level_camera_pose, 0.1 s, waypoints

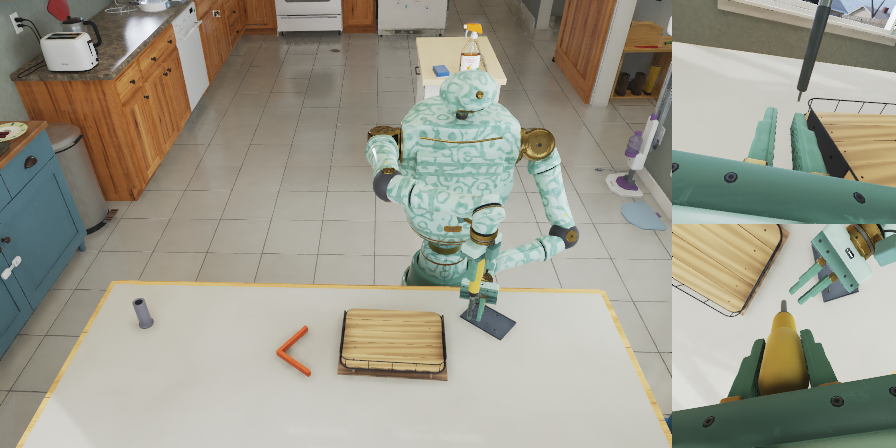R 342 998 1081, 0 100 0, 75 0 66, 34. L 363 1191 1107, -33 11 -94, -94 3 33, 16. Base. Camera 1305, -2 60 80, 100 4 0
R585749520500600500575500566034 L591798527467511406406503533016 B500500500

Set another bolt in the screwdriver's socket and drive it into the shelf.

R576748521499600500576500565000 L595801532468532411410518539019
